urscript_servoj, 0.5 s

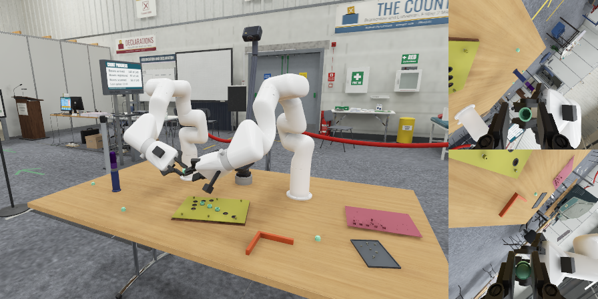R joints 8 15 4 114 72 66 108, 546 -39 232, -5 89 -46, -64 32 69, 19. L joints 38 20 -30 111 82 74 6, 571 37 232, 0 -90 -43, 65 -33 68, 34. Camera 1371 569 547, -87 -44 -23, -45 89 -1
servoj([0.1326, 0.2602, 0.0740, 1.9916, 1.2567, 1.1562, 1.8862]) # right
rq_move(201) # right
servoj([0.6588, 0.3532, -0.5298, 1.9317, 1.4361, 1.2856, 0.1065]) # left
rq_move(158) # left

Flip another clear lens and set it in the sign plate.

servoj([0.1294, 0.2661, 0.0880, 2.0011, 1.3337, 1.1518, 1.8446]) # right
rq_move(226) # right
servoj([0.6406, 0.3561, -0.5262, 1.9267, 1.4687, 1.3024, 0.0840]) # left
